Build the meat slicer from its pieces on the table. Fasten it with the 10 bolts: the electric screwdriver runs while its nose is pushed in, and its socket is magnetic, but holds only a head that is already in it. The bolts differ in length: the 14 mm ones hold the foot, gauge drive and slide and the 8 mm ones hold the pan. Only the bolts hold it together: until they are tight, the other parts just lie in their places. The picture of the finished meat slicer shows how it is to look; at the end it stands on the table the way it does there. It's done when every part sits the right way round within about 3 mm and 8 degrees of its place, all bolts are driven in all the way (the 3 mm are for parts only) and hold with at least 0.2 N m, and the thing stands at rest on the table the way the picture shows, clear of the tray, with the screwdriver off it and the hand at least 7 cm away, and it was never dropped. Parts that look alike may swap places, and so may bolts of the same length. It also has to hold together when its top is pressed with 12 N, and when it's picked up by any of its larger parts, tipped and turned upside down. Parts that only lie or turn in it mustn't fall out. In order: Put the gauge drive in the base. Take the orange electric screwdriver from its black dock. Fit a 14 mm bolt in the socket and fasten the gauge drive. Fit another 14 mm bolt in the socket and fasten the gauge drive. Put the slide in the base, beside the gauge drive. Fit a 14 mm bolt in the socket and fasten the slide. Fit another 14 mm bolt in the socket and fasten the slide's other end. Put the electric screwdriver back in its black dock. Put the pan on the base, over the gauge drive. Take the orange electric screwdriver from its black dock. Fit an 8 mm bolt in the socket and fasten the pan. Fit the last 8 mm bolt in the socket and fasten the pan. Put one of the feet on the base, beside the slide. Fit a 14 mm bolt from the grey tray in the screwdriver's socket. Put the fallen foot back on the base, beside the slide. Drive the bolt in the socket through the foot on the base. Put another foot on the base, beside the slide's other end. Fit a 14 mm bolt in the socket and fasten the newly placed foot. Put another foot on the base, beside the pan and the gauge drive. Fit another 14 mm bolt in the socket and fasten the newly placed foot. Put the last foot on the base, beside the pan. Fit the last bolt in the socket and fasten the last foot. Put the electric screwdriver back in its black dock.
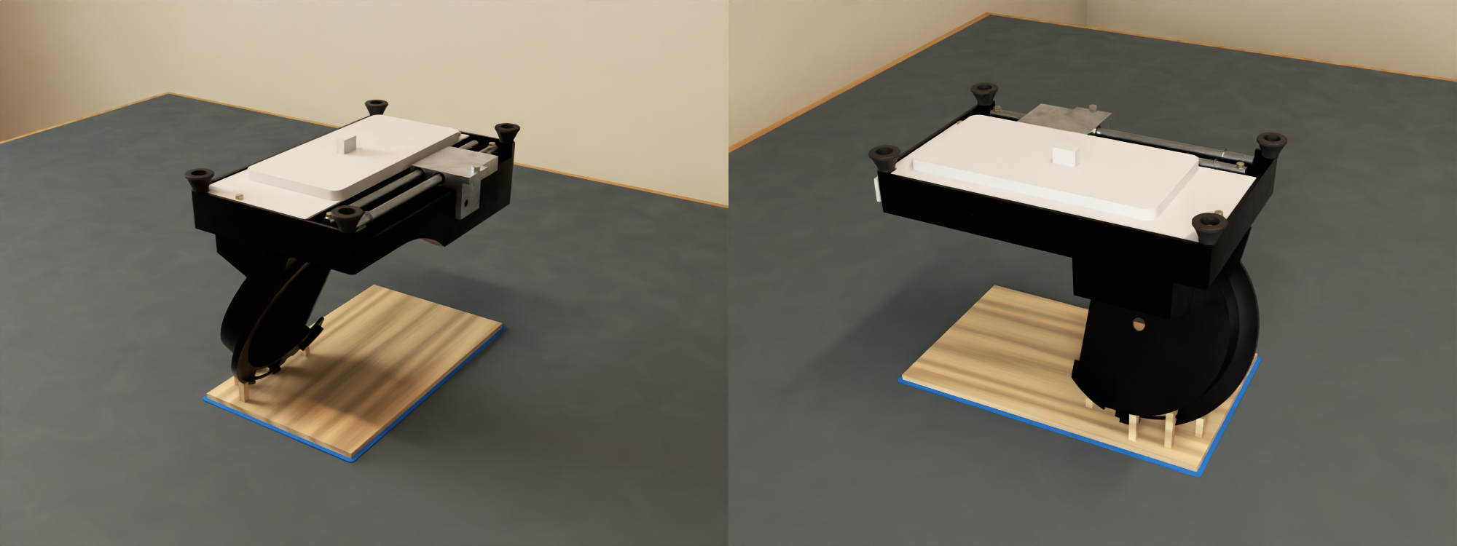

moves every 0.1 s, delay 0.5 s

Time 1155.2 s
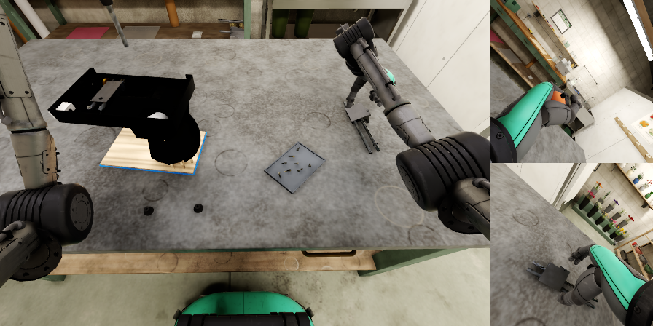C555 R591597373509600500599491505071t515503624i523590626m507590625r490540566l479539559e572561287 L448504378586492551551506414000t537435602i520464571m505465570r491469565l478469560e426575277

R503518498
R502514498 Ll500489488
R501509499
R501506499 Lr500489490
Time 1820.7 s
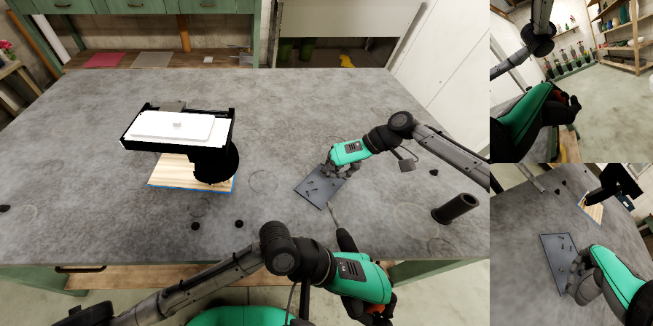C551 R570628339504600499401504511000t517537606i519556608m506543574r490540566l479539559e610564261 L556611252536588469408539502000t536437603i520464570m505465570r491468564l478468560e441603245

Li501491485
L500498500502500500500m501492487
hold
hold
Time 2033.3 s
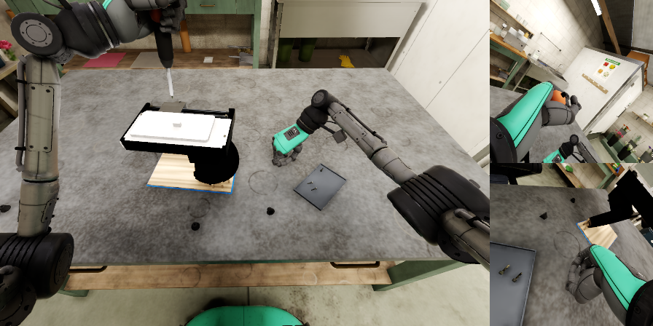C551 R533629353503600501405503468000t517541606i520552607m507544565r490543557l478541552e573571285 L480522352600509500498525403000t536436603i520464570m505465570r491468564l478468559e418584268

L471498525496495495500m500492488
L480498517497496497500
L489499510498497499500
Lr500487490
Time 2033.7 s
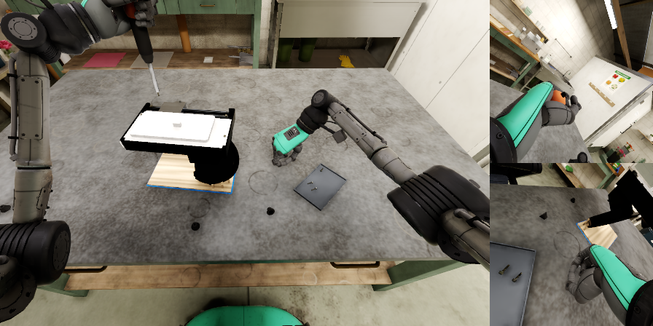C551 R533629353503600501405503468000t517541606i520552607m507544565r490543557l478541552e573571285 L463523367600499509509517402000t536436603i520464570m505465570r491468564l478468559e417581272

hold
Lm501492488
L501499499499500501500r500487491
hold
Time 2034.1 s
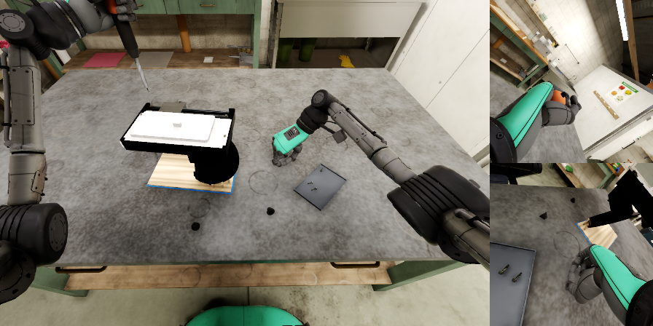C551 R533629353503600501405504468000t517541606i520552607m507544565r490543557l478541552e573571285 L450523378598492517517510402000t536436603i520464570m505465570r491468564l478468559e417576276

hold
hold
hold
Lm500492488
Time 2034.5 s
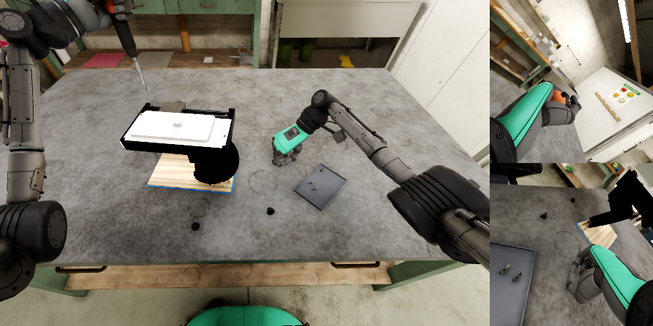C551 R533629353503600501405503468000t517541606i520552607m507544565r490543557l478541552e573571285 L449523380598492518519509402000t536436603i520464570m506465569r491468563l478468559e416576276

Ll500490490
hold
hold
hold
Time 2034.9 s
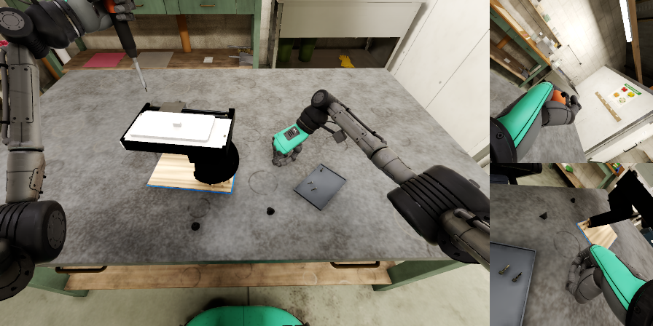C551 R533629353503600501405503468000t517541606i520552607m507544565r490543557l478541552e573571285 L449523380598492518519509402000t536436603i520464570m506465569r491468563l478468559e416576276

Li501490485
hold
Lm499492488
hold
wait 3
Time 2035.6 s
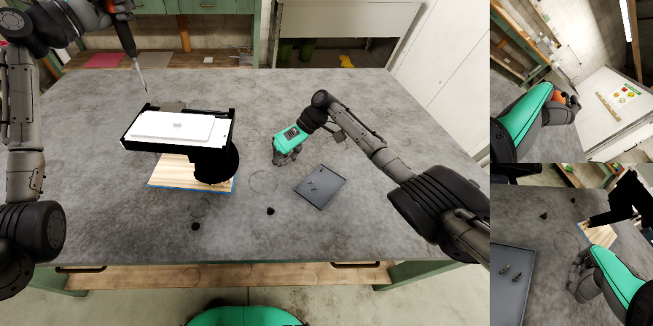C551 R533629353503600501405503468000t517541606i520552607m507544565r490543557l478541552e573571285 L449523380598492518519509402000t536436603i520464570m506465569r491468563l478468559e416576276

hold
Lm500492488
Lr500487492
hold
hold
hold
hold
Lm501492488r500487491
Li502491485
Ll499490490
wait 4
Ll500490490
Lm500492488
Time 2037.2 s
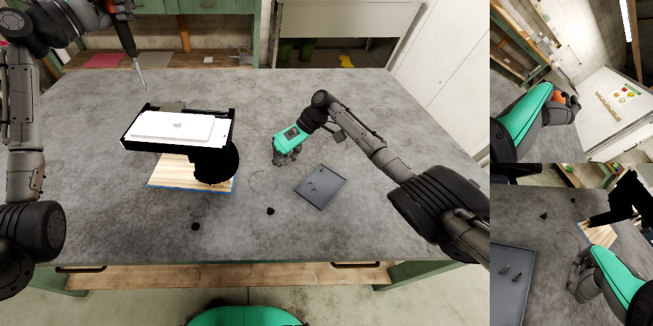C551 R533629353503600501405503468000t517541606i520552607m507544565r490543557l478541552e573571285 L449523380598492518519509402000t536436603i520464570m506465570r491468564l478468559e416576276

hold
hold
hold
hold
hold
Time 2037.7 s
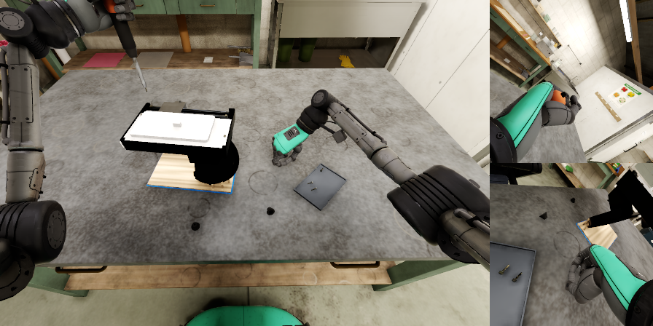C551 R533629353503600501405503468000t517541606i520552607m507544565r490543557l478541552e573571285 L449523380598492518519509402000t536436603i520464570m506465570r491468564l478468559e416576276

Lm499492487
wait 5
Lm500492488
hold
hold
hold
hold
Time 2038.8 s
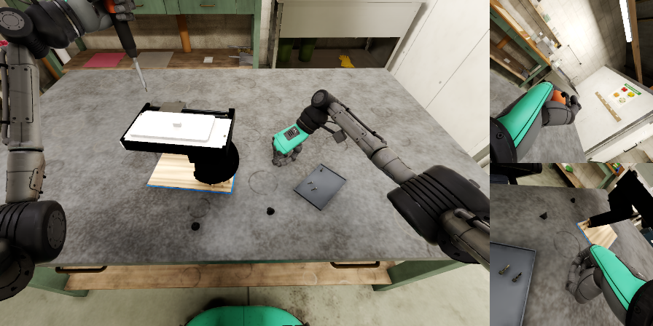C551 R533629353503600501405503468000t517541606i520552607m507544565r490543557l478541552e573571285 L449523380598492518519509402000t536436603i520464570m505465569r491468564l478468559e416576276

hold
hold
Lm501492488
hold
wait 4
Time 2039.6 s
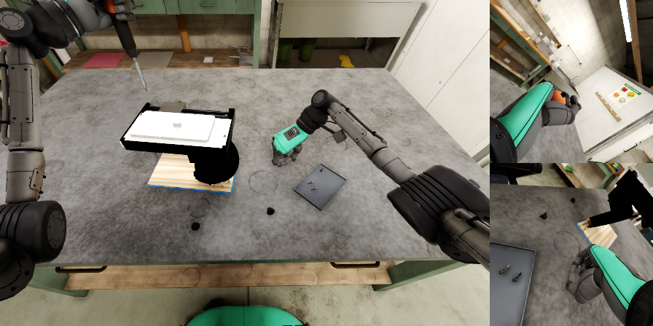C551 R533629353503600501405503468000t517541606i520552607m507544565r490543557l478541552e573571285 L449523380598492518519509402000t536436603i520464570m505465570r491468564l478468559e416576276

hold
Lm500492488
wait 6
Lm499492488
hold
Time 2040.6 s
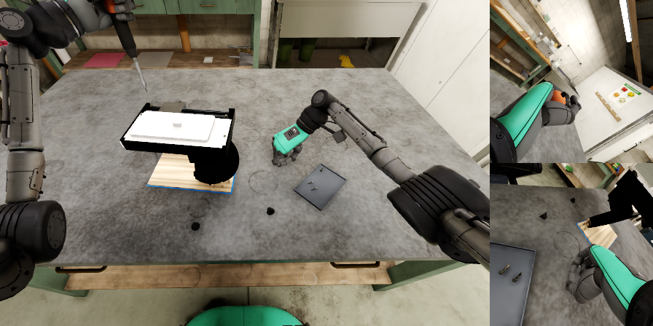C551 R533629353503600501405503468000t517541606i520552607m507544565r490543557l478541552e573571285 L449523380598492518519509402000t536436603i520464570m506465570r491468564l478468559e416576276

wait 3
Lr500488490
hold
Lm500492488
hold
Lr500487491
hold
hold
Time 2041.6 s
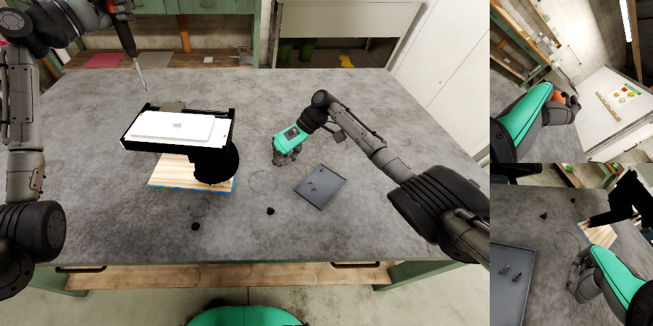C551 R533629353503600501405503468000t517541606i520552607m507544565r490543557l478541552e573571285 L449523380598492518519509402000t536436603i520464570m505465570r491468563l478468559e416576276

hold
Lm501492488
R501498500
R504494499501503501500
R507487498501507503500
R513478496501513505500
R519469495502517507500
R523464493503520508500
R524461493502522509500 Lm500492488
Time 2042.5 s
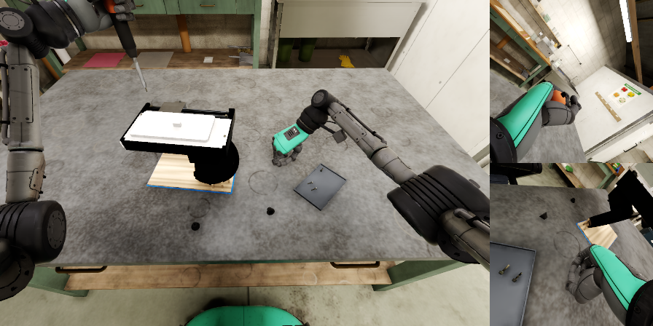C551 R533629353503600501405503467000t517541606i520552607m507544565r490543557l478541552e573570285 L449523380598492518519509402000t536436603i520464570m506465570r491468563l478468559e416576276

R525459493502523509500
R525457494502523509500
R525457493502522509500
R525457492503522509500
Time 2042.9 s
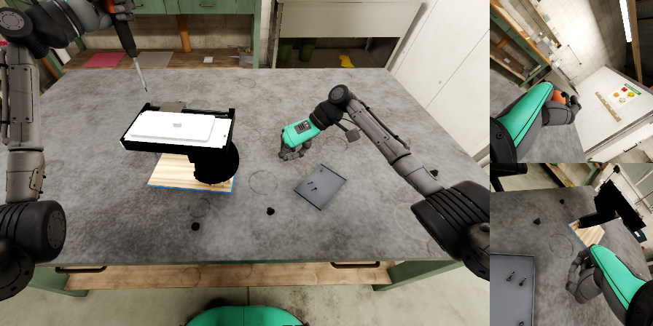C551 R538620352497600503401498484000t517541606i520552607m507544565r490543557l478541552e584574278 L449523380598492518519509402000t536436603i520464570m506465570r491468563l478468559e416576276

R525458491503523509500
R525458490502523509500
R524459491502522509500 Lm499492488r500487492
R523459493503522509500
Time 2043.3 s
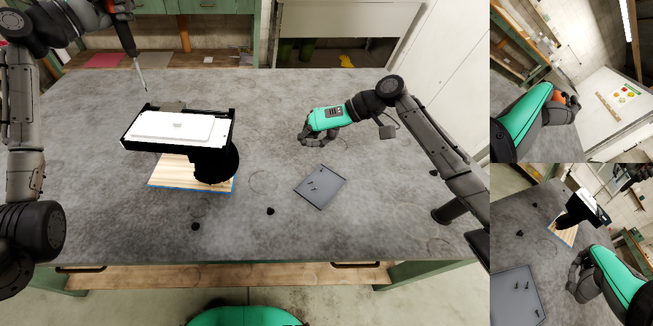C551 R548602350487599510403485517000t517541606i520552607m507544565r490543557l478541552e599575265 L449523380598492518519509402000t536436603i520464570m506465570r491468563l478468559e416576276

R522461494503521508500
R520464494502519507500e514489480
R515473495501514506500
R510483497501509504500 Ll499490489
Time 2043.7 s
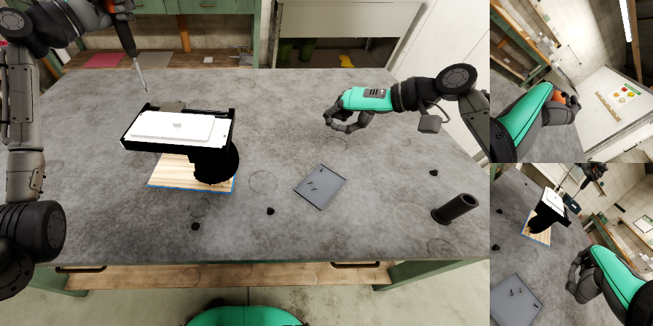C551 R559584346479596520417472548000t517541606i520552607m507544565r490543557l478541552e610573252 L449523380598492518519509402000t536436603i520464570m506465570r491468563l478468559e416576276

R505492499500505502500
Lm500492487
hold
R500500499 Lr500487491
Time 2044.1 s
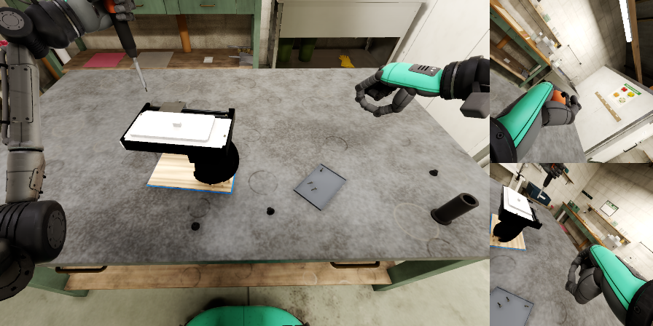C551 R568567344476592531439461569000t517541606i520552607m507544565r490543557l478541552e617569242 L449523380598492518519509402000t536436603i520464570m505465570r491468564l478468559e416576276

hold
hold
hold
Lm501492488
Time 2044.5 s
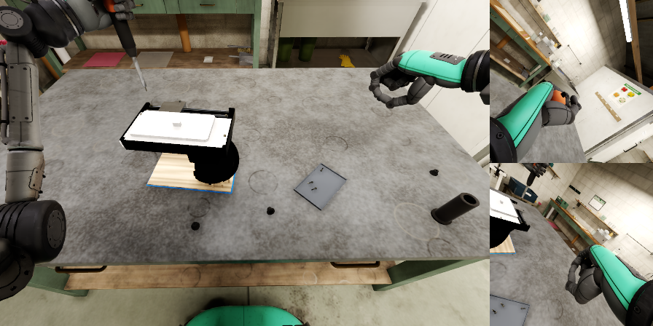C551 R571562343475591534447458574000t517541606i520552607m507544565r490543557l478541552e618568239 L449522379598492518519509402000t536436603i520464570m505465569r491468564l478468559e416576276

Ll500490489
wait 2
B496500500
B484498500
R500498497501500500500 Ll500490490 B468496500
R501496493 Lm500492488 B457495501
B455495501
Li501490486 B460496501
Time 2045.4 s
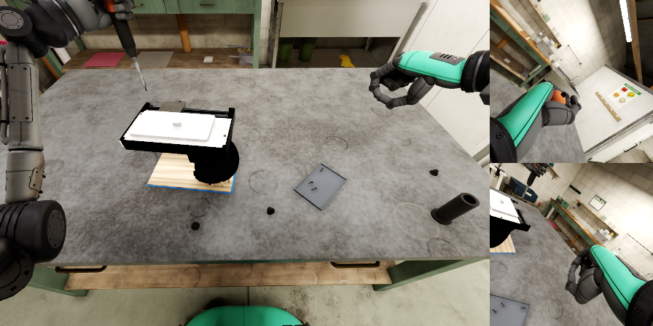C551 R571562343475591533447458574000t517541606i520552607m507544565r490543557l478541552e618568239 L449522379598492518519509402000t536436603i520464570m506465570r491468564l478468559e416576276

B473497500
hold
hold
hold
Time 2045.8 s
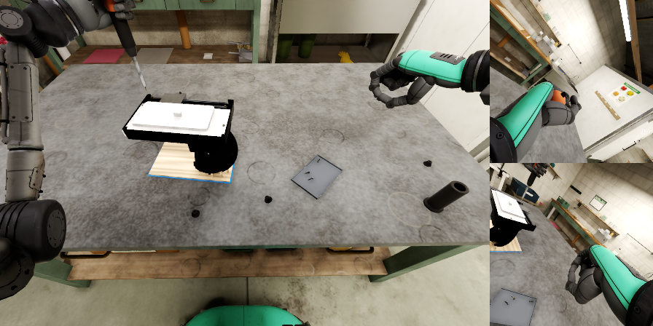C551 R571562343475591534447458574000t517541606i520552607m507544565r490543557l478541552e618568238 L449523379598492518518508402000t536436603i520464570m506465570r491468564l478468559e416575275

Lm499492488
hold
hold
hold
